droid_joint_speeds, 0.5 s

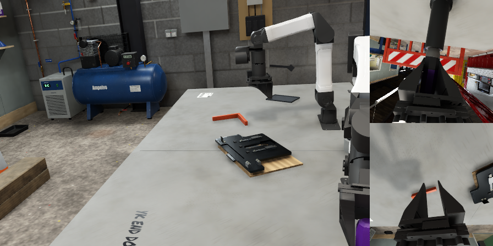R joints 4 2 101 77 90 -6, 298 -288 129, 0 0 -100, -16 99 0, 30. L joints -78 -3 120 8 91 0, 144 717 129, 15 79 -59, -98 19 1, 30. Camera 276 1222 540, 25 -91 -32, -97 -23 -10

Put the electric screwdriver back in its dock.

[0.00, 0.00, 0.00, 0.00, 0.00, 0.00, 0.60, 0.00, -0.01, 0.00, -0.02, 0.00, 0.00, 0.27]
